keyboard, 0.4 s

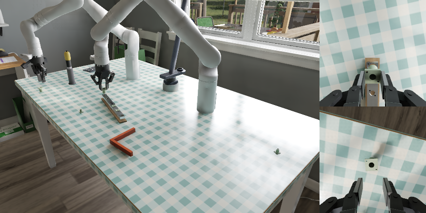R -735 498 1416, 0 100 0, -82 0 58, 35. L -317 490 1262, -8 98 19, 88 -1 47, 26. Camera 1339, 0 44 90, 100 1 0

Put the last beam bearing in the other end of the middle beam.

L> f1 x25
